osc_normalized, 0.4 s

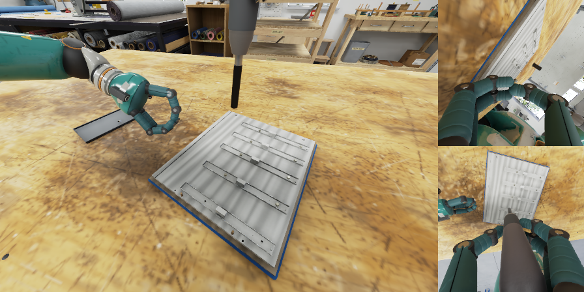R 397 55 291, -1 -5 -100, -9 -99 5, 21, tips 0 -18 143, 12 21 145, -12 18 146. L 429 186 76, -4 -87 -49, 42 -46 78, 0, tips 0 6 128, 12 -4 130, -12 -5 130. Base. Head 15 45. Camera 187 21 277, 68 18 -71, 26 -97 0

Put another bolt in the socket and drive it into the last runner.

[0.000, 0.000, 0.000, 0.000, 0.000, 0.000, 0.91, 0.000, 0.000, 0.000, 0.000, 0.000, 0.000, 0.000, 0.000, 0.000, -0.046, -0.228, 0.022, -0.261, -0.479, -0.221, 1.00, 0.000, 0.000, 0.000, 0.000, 0.000, 0.000, 0.000, 0.000, 0.000, 0.000, 0.000, 0.000, 0.000, 0.000]
